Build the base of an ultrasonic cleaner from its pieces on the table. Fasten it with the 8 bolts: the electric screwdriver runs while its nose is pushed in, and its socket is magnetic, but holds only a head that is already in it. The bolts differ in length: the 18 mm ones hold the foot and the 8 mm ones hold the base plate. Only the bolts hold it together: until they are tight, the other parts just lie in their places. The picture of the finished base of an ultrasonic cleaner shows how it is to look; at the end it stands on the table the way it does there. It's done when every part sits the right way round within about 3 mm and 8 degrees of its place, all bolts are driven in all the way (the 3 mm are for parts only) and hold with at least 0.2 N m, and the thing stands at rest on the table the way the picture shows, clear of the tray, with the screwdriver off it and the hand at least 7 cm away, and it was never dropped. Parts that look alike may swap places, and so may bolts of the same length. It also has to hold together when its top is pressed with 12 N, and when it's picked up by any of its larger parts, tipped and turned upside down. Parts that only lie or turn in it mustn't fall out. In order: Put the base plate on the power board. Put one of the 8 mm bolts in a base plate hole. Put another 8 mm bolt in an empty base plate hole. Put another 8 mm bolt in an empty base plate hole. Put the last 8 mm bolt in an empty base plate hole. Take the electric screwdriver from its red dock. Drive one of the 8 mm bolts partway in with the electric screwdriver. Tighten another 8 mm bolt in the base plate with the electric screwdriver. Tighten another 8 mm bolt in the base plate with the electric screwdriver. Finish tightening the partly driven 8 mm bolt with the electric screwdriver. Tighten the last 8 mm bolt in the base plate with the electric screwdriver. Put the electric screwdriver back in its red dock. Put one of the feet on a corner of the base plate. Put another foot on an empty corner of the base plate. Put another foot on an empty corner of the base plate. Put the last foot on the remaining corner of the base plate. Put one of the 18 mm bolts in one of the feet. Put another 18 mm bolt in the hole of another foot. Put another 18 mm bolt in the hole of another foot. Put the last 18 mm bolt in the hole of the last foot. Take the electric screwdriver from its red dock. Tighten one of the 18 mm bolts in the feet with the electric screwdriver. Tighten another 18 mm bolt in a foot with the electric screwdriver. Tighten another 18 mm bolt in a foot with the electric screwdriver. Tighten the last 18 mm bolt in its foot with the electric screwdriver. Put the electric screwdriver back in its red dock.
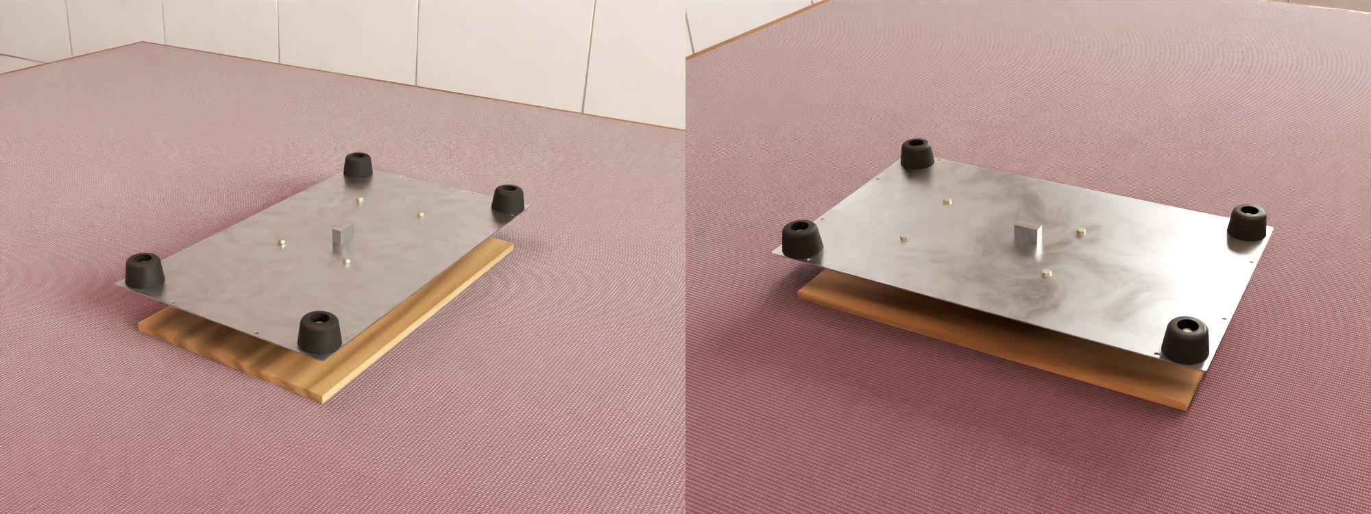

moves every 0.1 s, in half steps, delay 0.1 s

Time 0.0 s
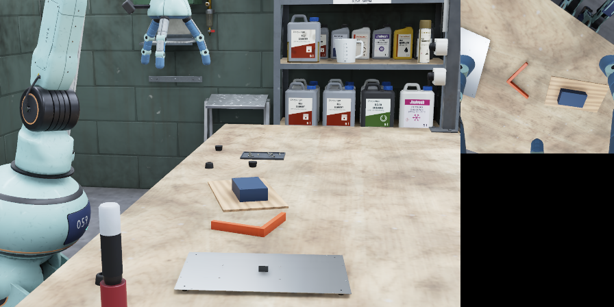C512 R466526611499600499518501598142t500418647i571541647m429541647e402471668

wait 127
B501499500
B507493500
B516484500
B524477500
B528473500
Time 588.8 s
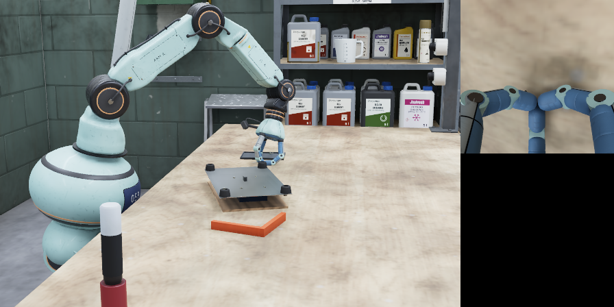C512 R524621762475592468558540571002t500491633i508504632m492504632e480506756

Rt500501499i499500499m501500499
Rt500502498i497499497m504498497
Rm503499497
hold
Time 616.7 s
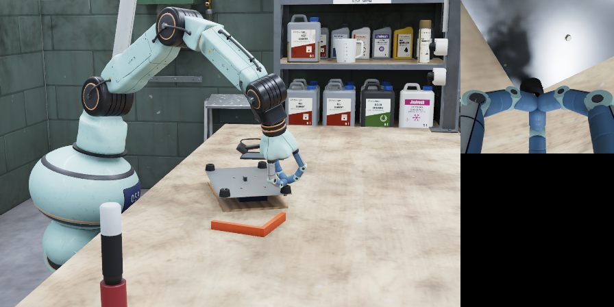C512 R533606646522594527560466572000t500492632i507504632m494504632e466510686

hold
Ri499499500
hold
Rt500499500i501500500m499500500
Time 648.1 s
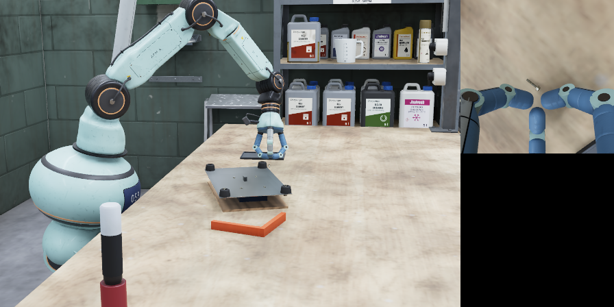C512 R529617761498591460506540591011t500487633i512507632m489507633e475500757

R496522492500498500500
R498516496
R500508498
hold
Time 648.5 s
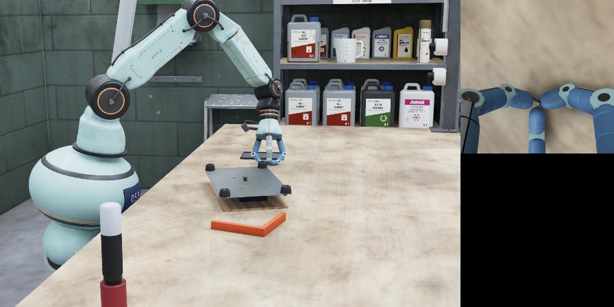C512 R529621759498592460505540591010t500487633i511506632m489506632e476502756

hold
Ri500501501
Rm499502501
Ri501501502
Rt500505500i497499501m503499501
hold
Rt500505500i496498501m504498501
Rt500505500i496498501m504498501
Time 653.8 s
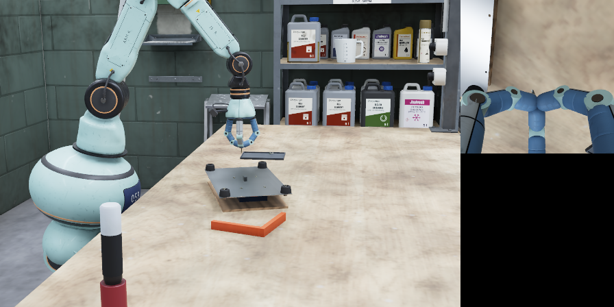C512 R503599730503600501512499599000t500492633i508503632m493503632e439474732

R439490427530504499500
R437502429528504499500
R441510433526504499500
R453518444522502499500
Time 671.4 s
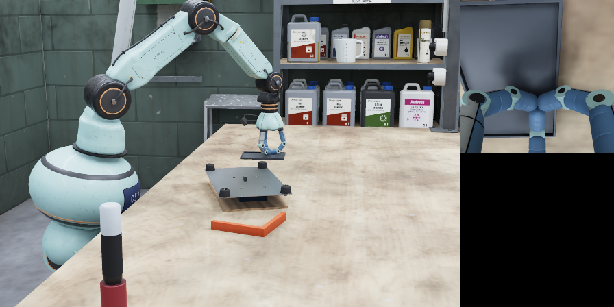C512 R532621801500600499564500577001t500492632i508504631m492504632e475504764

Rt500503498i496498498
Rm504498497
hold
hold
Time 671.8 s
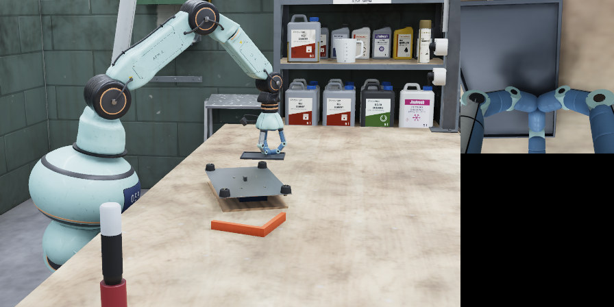C512 R532621801500600499564500577001t500492632i508504631m492504632e475504764

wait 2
Rm504498498
R500500498
R500496498
R500494500
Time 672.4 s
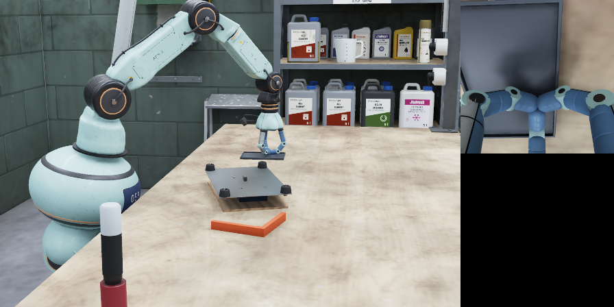C512 R532621801500600499564500577001t500492632i508504631m492504632e475503764

R500490500i496498497
R500482500
R500478500
R502480500
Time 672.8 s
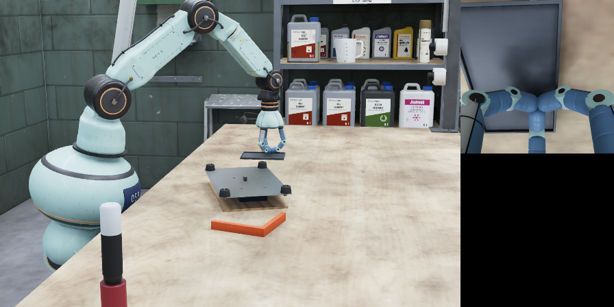C512 R532618801500600499564501577001t500492632i508504631m492504632e473502764

R502484500
hold
R500498500
Ri496497497
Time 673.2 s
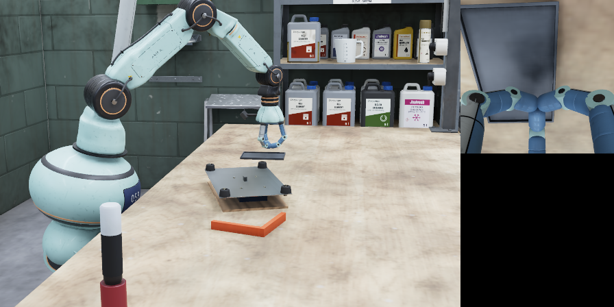C512 R532615801500600499564501577001t500492632i508504631m492504632e473501763

hold
hold
hold
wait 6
Rm504499497
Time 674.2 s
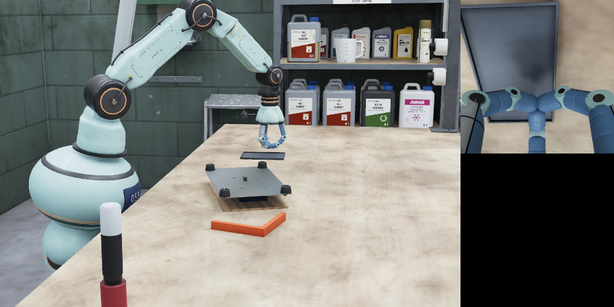C512 R532615801500600499564501577001t500492632i508504631m493504632e473501763

Ri496497496
hold
hold
Ri496498497
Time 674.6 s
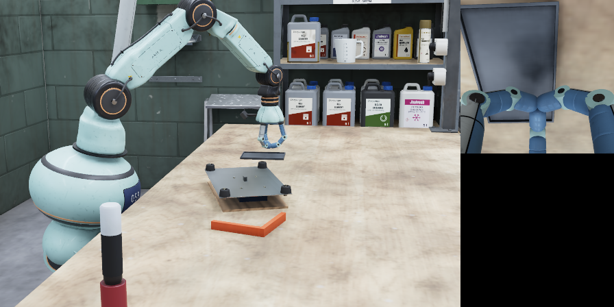C512 R532615801500600499564501577000t500493632i508503630m493505632e473501763

Rt500502499m504497498
hold
R500498496500498500500
R497492486500494500500m503498497
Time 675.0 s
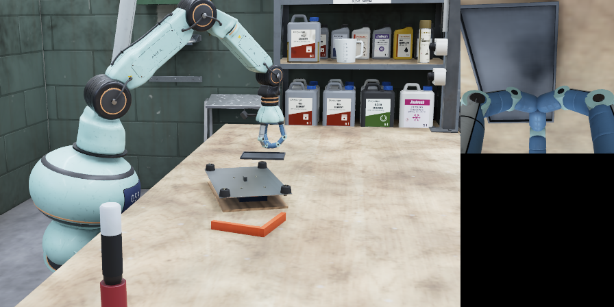C512 R532615800500600499564501577000t500493632i507503630m494504632e473501763

R492488466500486500500
R487486441500478500500
R484488419500470500500
R484492407500464500500i496498497m503497497
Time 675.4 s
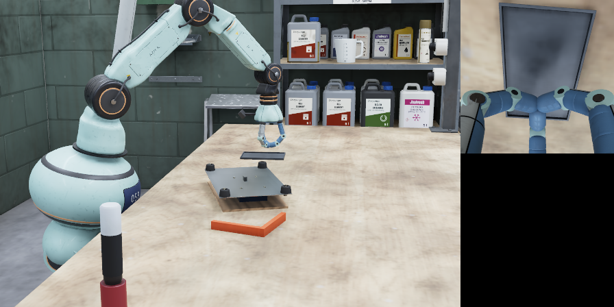C512 R530613789501600499551500586000t500493631i507503630m494504632e470495756

R482498405500464502500
R482508405500464502500
R484520415498468500500t500502499i497499499
R485534431498474500500m504498497
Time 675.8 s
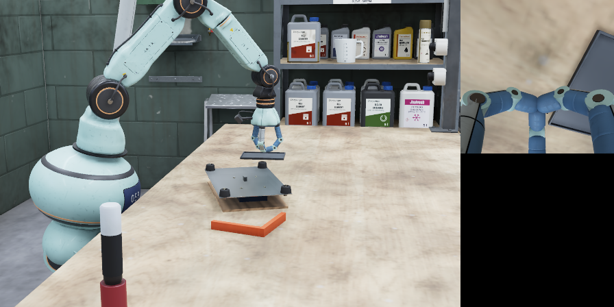C512 R526614768500600500527500596000t500493631i507504630m493504632e467491747

R490538452498480500500
R493534476t500502500i496498498
R496524492500496500500
R498512498
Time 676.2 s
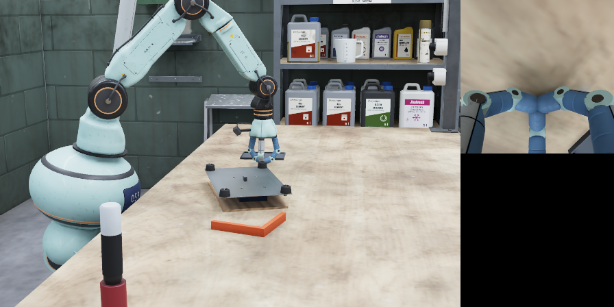C512 R524622762500600500517500599000t500494632i506504631m493504632e470493745

R502504500
Rt500501500m503498498
Ri498499499m502499499
Rt500500499i499500500m501500500
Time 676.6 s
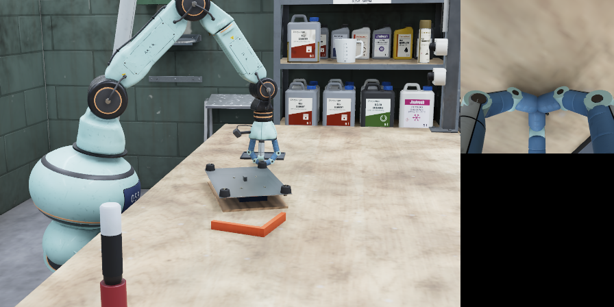C512 R524622762500600500517500599000t500494632i507504631m493504632e470493745

Rt500498500i502501500m499501500
Rt500496500i504502500m497502500
Rt500492500i507504500m493504499
Rt500492501i507505501m493505500
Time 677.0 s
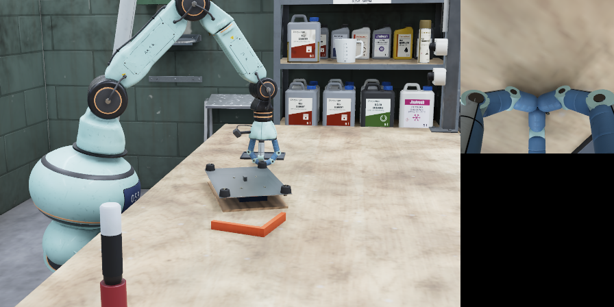C512 R524622762500600500517500599006t500490632i510505631m490505632e470493745

Ri504503501m495503500
Rm498501501
Ri500500501
hold
R500500500
R500496500500502500500
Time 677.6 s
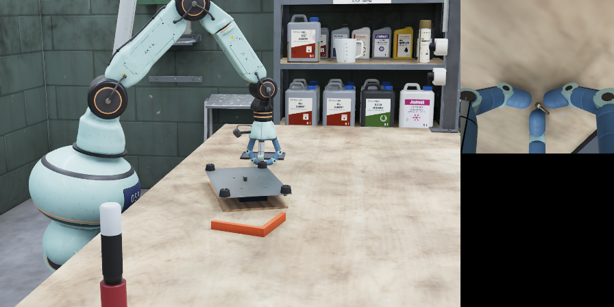C512 R524622762500600500517501599016t500484633i514508632m486508632e470493745

R500492500500506500500t500501500i499499500m501499500
R498488500502514500500t500503499i496498498m504498498
R498486500504528500500t500505497i494497496m506497496
R500488498506544500500i495497497
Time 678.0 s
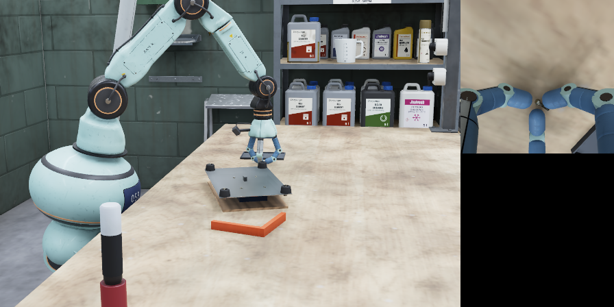C512 R524620762500600501528499596010t500487632i511507631m489506631e468492744

R500492498506554500500m504498498
R500494498508562502500t500502500
R498496496510566504500t500498502i503502503m497502503
R498496496510566504500
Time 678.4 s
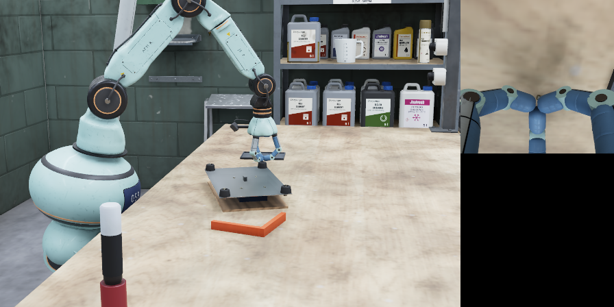C512 R524618761501600507568494573004t500489630i508505630m492505630e467490742

R498496496510566504500t500497502
R500496496510566506500
R500496496510566508500m499500501
R498498496510566508500
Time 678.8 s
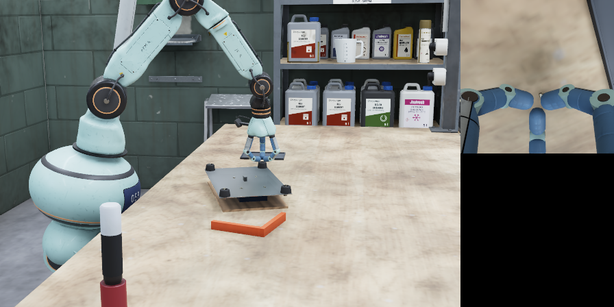C512 R523617761502599513595494530010t500487632i511507632m489507632e466489740

R498498496510566510500
R498498496511566512500
R498498496511566512500
R498498496511566512500
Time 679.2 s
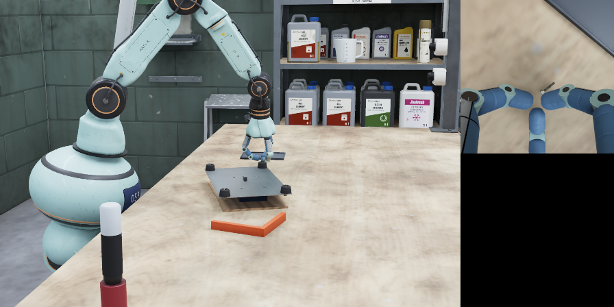C512 R523617760503598520598501480011t500486632i511507632m488507633e465489739

R500496496511564512500
R500496496513564513500
R498496496513566515500
R498496496511564518500
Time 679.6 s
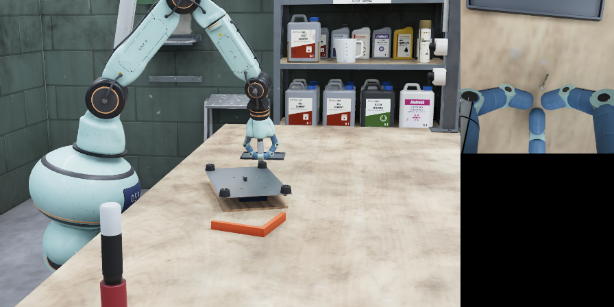C512 R522616760505596526576514436011t500486632i511507632m488507633e465488737

R498496498513564517500
R498498498513564517500
R498498496513564519500
R500496496513562521500
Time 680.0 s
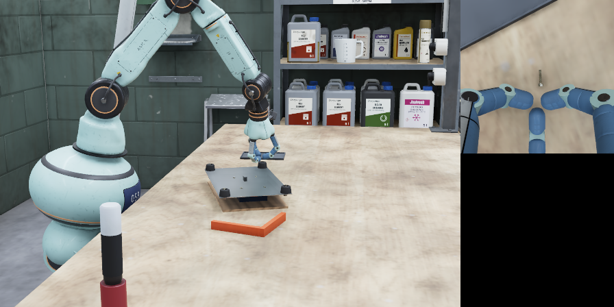C512 R522615759506594532534529410011t500486632i511507632m488507633e464488735

R500496496511558520500
R500498496511554520500
R498498498509544516500
R498498498507528512500
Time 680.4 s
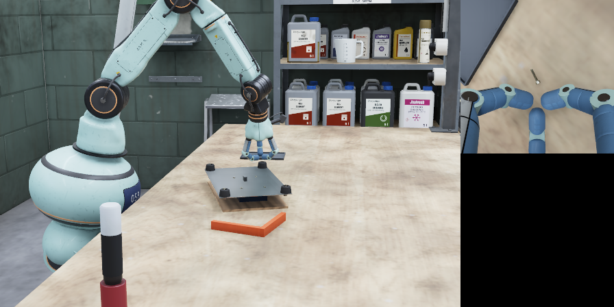C512 R522615759507593537492538408011t500486632i511507632m488507633e464488733

R498498498504516506500
R500500500502508502500
hold
hold
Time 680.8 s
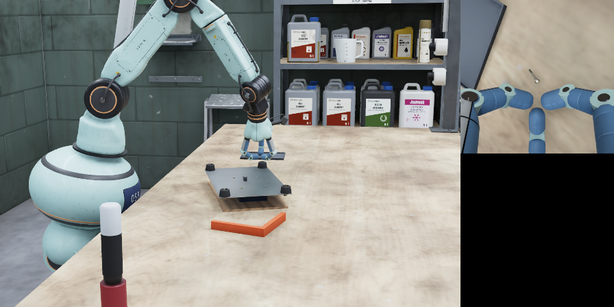C512 R522615759507592539484539409011t500486632i511507632m488507633e464488733

hold
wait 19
R500502502500504500500
R504506508500514500500
R507514514498528500500
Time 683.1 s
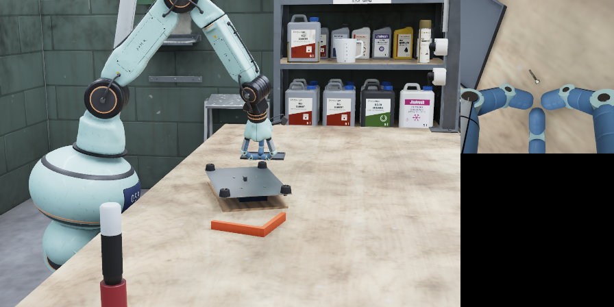C512 R522615759508592538482539410011t500486632i511507632m488507633e464488734

R509522518500540500500
R507526518500536500500
R507524512500524500500
R502520506500512500500
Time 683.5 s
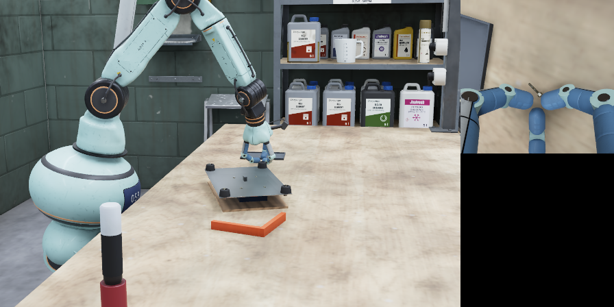C512 R524620763518592535459539418011t500486632i511507632m488507633e466489736

R500512502
R500506500500502500500
Ri501501501
Rm500502501
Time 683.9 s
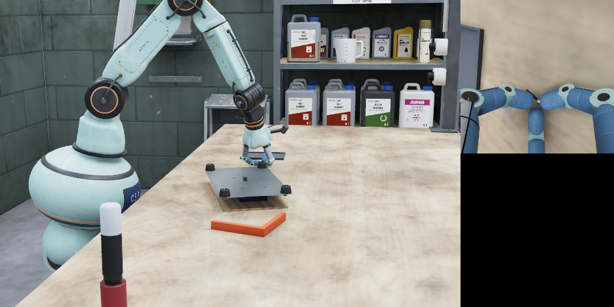C512 R524621763518592534457539418010t500486632i511506631m489505631e467490736

Ri501502502m500502502
Rm499503502
hold
Ri501502502
Ri501503503m499504503
R502502500t500505500i497499502m503500502
Ri497499501m504499501
Rt500505500i496498500
Rt500505500i496498500m505498500
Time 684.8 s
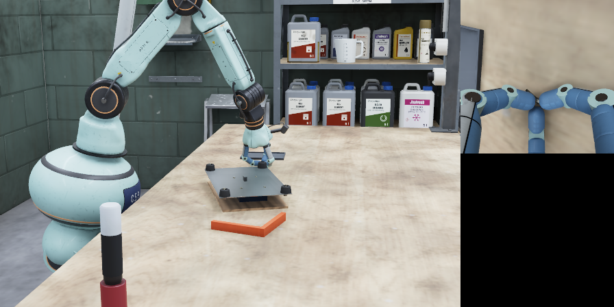C512 R524621763518592534457539419003t500491632i509504632m491504632e467490736

Rt500505500i496498500m504498500
Rt500500499i499500500m501500500
Rt500501498i496498496m504499496
hold
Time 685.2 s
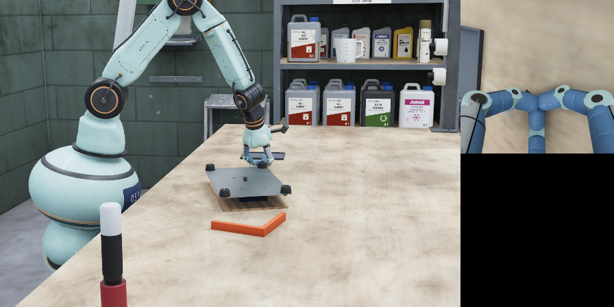C512 R524621763518592534457539419001t500492632i508504633m492504633e467490736

Ri497499497
Rm504499498
Rt500501500
hold
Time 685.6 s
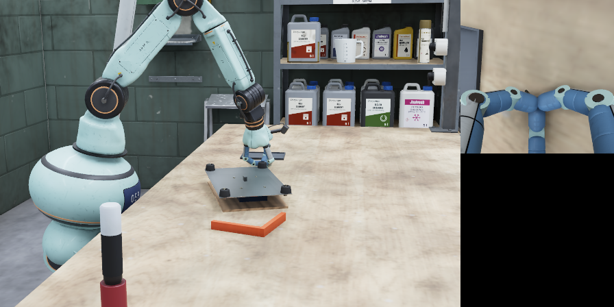C512 R524621763518592534457539419001t500492631i508504632m492504632e467490736

hold
hold
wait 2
R500500500
R500496500i496499498
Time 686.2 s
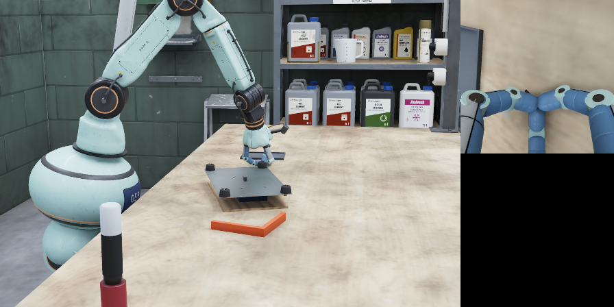C512 R524621763518592534457539419001t500492631i508504632m492504632e467490736

R500494500
R500494500
R500494500
R502492500i497498498
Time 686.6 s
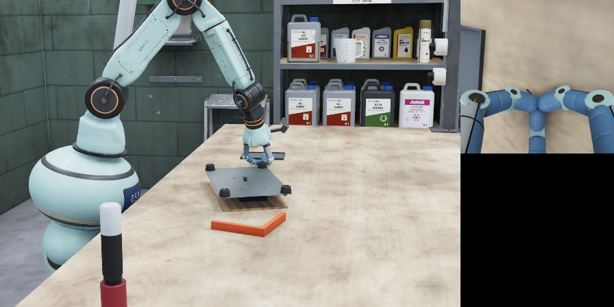C512 R524620763518592534457539419001t500492632i508504632m493504632e466489736

R502490500
R502490500m503498497
R500492500
R500494500
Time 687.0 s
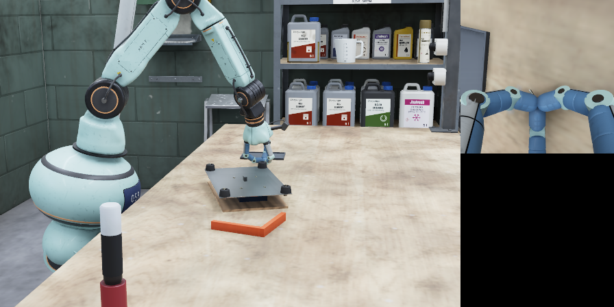C512 R524618763518592534457539418000t500492632i508504632m493504632e464488736

Rm502498498
hold
hold
hold
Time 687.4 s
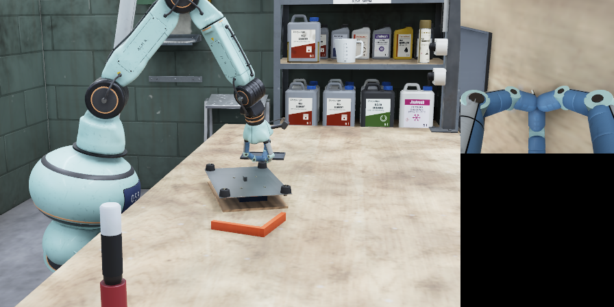C512 R524618763518592534457539418000t500492632i507504632m493503632e464488736

R500496500t500504498i495497497m505498497
R500490500t500505497i494497496m506497496
R498484500i494496496
R498482500i494496495
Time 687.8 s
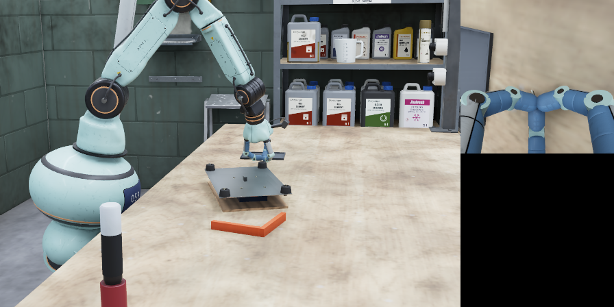C512 R524616763518592534457539418000t500492633i507504632m493503632e463487736

R500484500
Rt500505496
hold
hold
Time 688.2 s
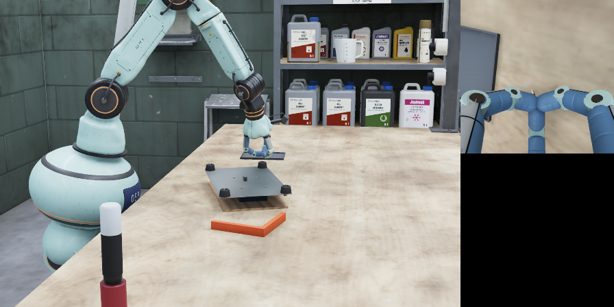C512 R524614763518592534457539418000t500492632i507504632m493503632e461486736

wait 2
Ri495496496
R500498496498500500500t500504497i496497497m504498497
R499492488494500502500t500503498i497497498m503498498
R499484472488498507500t500502498i498498498m502499499
